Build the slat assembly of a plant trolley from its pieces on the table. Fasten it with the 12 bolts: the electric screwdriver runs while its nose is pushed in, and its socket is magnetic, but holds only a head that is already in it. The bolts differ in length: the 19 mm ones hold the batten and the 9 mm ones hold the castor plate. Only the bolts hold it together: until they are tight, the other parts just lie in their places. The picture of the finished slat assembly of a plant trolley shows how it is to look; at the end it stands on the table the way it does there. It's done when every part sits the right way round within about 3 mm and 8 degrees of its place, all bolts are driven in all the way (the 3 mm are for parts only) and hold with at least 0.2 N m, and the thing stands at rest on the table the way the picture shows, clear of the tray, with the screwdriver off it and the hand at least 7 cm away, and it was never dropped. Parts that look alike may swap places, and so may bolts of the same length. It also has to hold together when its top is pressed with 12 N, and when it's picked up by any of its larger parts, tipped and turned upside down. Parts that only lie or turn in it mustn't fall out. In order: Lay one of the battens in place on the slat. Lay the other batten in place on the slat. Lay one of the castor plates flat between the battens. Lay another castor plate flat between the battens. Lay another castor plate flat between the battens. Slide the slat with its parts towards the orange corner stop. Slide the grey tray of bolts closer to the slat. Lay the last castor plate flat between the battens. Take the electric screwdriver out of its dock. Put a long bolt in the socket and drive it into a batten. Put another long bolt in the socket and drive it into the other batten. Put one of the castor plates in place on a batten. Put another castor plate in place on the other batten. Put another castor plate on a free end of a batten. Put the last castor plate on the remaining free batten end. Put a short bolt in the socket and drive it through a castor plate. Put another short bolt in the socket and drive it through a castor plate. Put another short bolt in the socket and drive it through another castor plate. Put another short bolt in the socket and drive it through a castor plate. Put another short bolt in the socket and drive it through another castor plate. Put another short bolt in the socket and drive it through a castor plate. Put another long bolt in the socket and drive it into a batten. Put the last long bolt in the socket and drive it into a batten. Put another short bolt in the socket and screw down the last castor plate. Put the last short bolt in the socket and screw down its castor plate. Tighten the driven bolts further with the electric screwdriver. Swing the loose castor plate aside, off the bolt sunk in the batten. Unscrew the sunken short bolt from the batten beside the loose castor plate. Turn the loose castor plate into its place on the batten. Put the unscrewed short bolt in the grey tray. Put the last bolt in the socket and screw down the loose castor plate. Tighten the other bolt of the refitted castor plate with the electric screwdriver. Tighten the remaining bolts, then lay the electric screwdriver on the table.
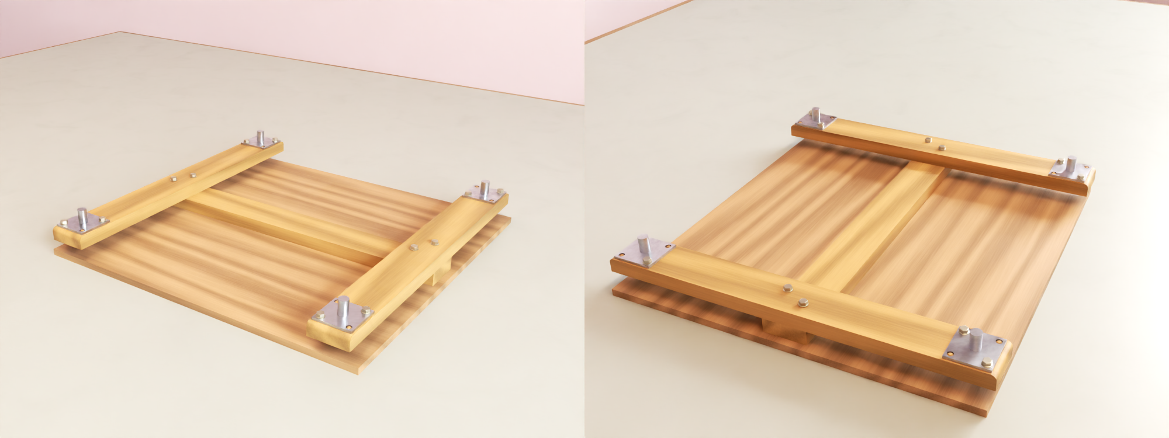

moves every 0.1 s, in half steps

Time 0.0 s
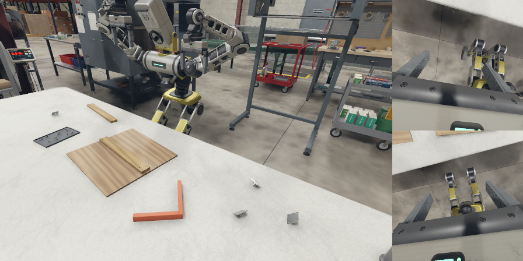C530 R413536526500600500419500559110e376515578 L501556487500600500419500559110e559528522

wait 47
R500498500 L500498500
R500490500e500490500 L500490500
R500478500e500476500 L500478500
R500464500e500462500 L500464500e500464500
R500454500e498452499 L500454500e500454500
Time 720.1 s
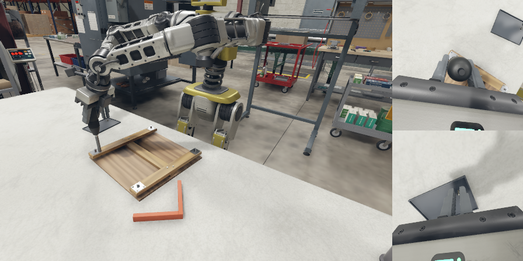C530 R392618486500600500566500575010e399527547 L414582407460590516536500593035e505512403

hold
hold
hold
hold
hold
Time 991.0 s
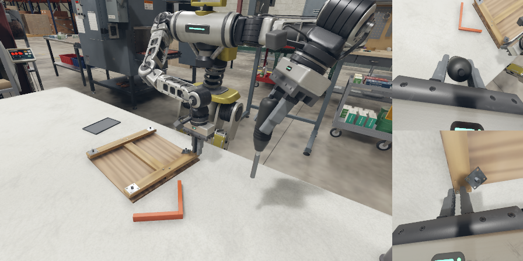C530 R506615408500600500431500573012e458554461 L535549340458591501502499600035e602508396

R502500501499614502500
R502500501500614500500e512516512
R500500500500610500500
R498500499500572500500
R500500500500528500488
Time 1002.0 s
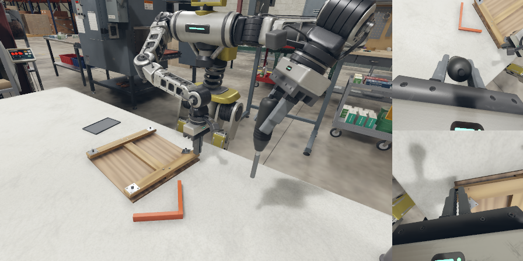C530 R507614408501600499436500423006e455546457 L535549340458591501502499600035e602507396

R497500501502428501500
R499500502499398502500e496480491
R497500501499388502500
R497500501500386500500
R497500501500386500500
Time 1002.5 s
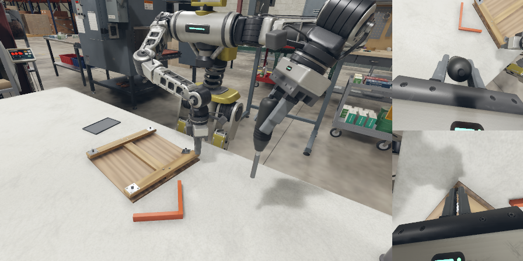C530 R507614408501600500515500401006e454542455 L535549340458591501502499600035e602507396

R497500501500386500500
R497500501499386502500e500482493
R497500501499386502500
R497500501500384500500
R498500499500384500500
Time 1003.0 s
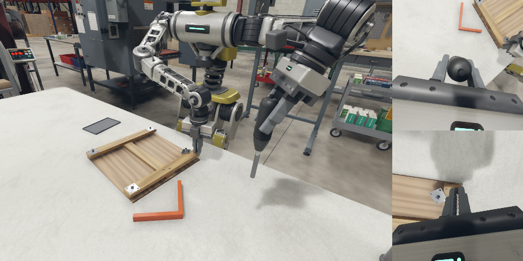C530 R507614409501600501597500474006e454539454 L535549340458591501502499600035e602507396

R498500499500386500500
R500500500500416500500
R500500500498460499514e499490497
R500500500498490499506
hold
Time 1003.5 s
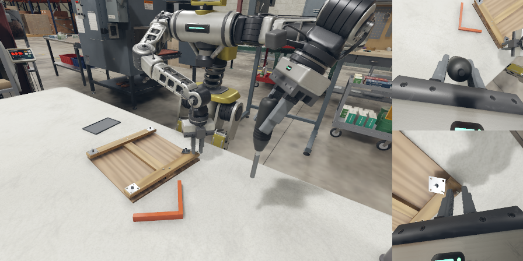C530 R506614408501600500597499523012e454537453 L535549340458591501502499600035e602507396

hold
hold
R500500500500530500500
R500500500500574500500
R500500500500604500500
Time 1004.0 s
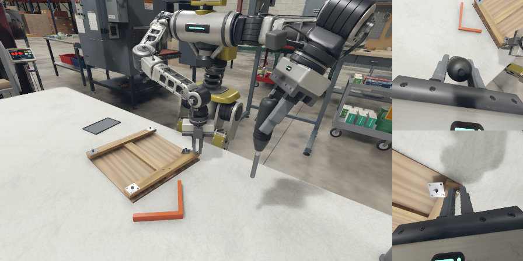C530 R507614408501600500599499488012e454538453 L535549340458591501502499600035e602507396

R500498500502612501500
R500498500502614501500e501508503
R500500500500614500500
R500500500499614502500
R500500500500616500500
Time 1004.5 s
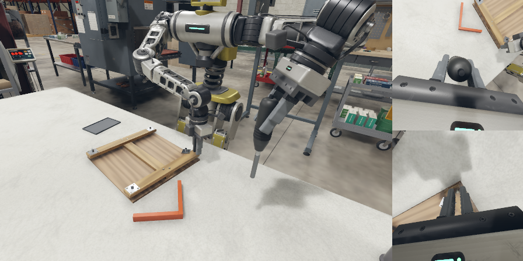C530 R507614408500600500539500408012e454541455 L535549340458591501502499600035e602507396

R500500500500616500500e502510504
R499500502500614500500
R500500500502614501500
R500502500502614501500
R500500500500614500500e503514507
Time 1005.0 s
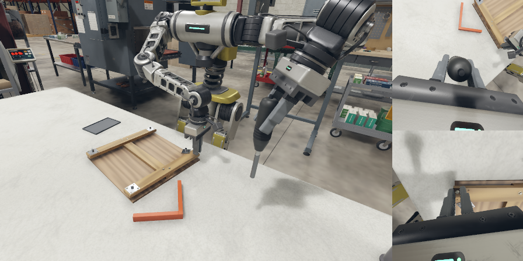C530 R507614408500600500449500414012e455545456 L535549340458591501502499600035e602507396

R502500501500614500500
R500498500500614500500
R500500500500614500500
R497500501499614502500e505516508
R499500502500614500500
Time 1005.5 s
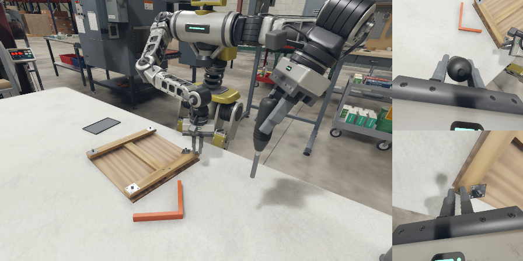C530 R506614408500600500401500512012e456550459 L535549340458591501502499600035e602507396

R502500501500614500500
R500500500500614500500
R500500500500614500500e509516508
R500500500500614500500
R500500500500614500500
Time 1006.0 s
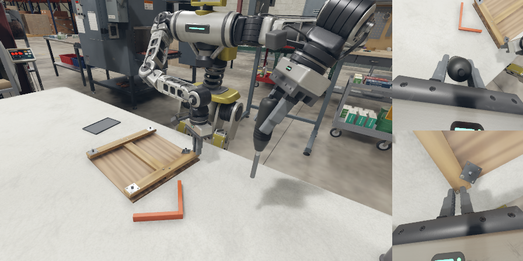C530 R506614408500600500461500592012e458555462 L535549340458591501502499600035e602507396

R502500501500614500500
R500500500500586500500
R500500500500540500488
hold
hold
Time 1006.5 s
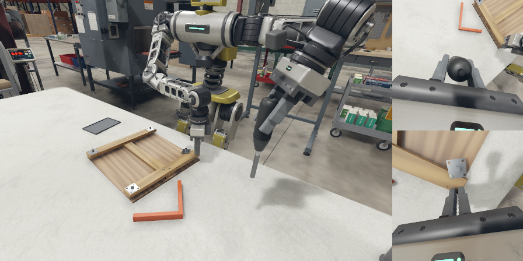C530 R507614408500600500509500600006e461558464 L535549340458591501502499600035e602507396

hold
hold
R500500500500472500500e494490491
R500500500500426500500
R500500500500396500500
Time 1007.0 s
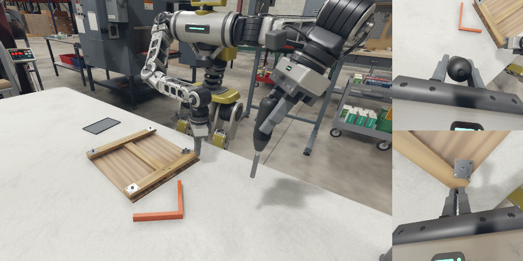C530 R507614408500600500474500597006e460556463 L535549340458591501502499600035e602507396

R498500499500386500500
R500500500500386500500e486476484
R500500500500386500500
R500500500500386500500
R500500500500386500500
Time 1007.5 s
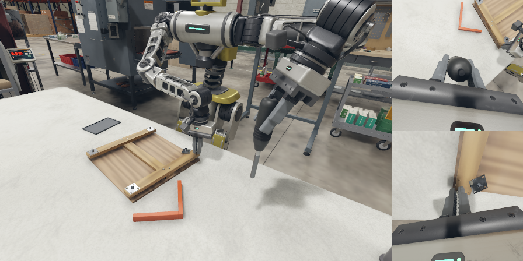C530 R507614408500600500403500526006e457551459 L535549340458591501502499600035e602507396

R500500500498386499500
R500500500500386500500e490478489
R500500500500386500500
R498500499500386500500
R498500499500414500500
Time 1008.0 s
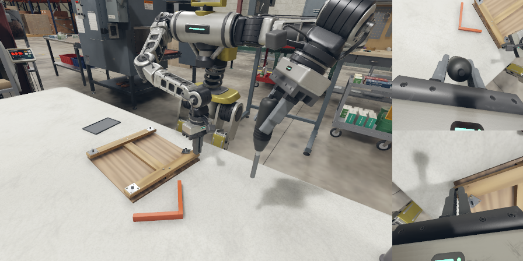C530 R507614408500600500428500431006e455546457 L535549340458591501502499600035e602508396

R498500499500460500500
hold
hold
hold
hold
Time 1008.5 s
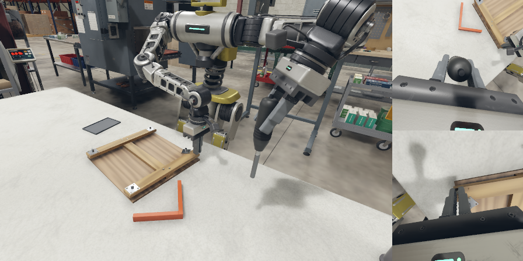C530 R507614408500600500434500425006e455546457 L535549340458591501502499600035e602508396

hold
hold
hold
hold
hold
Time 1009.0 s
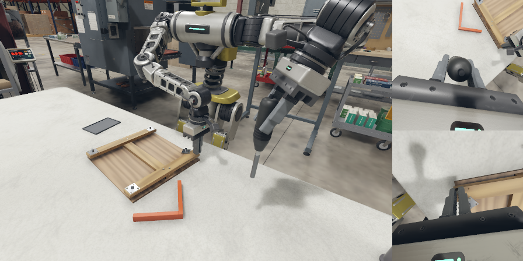C530 R507614408500600500434500425006e455546457 L535549340458591501502499600035e602508396

hold
hold
hold
hold
hold
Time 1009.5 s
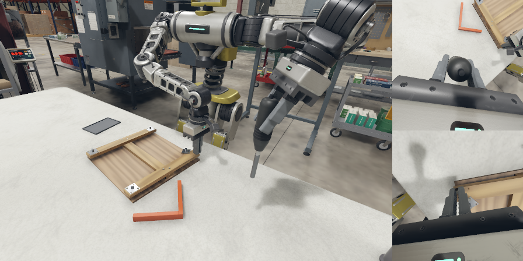C530 R507614408500600500434500425006e455546457 L535549340458591501502499600035e602508396

hold
hold
hold
hold
hold
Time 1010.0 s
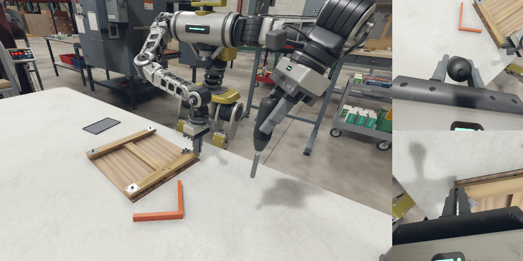C530 R507614408500600500434500425006e455546457 L535549340458591501502499600035e602508396

hold
hold
hold
hold
hold
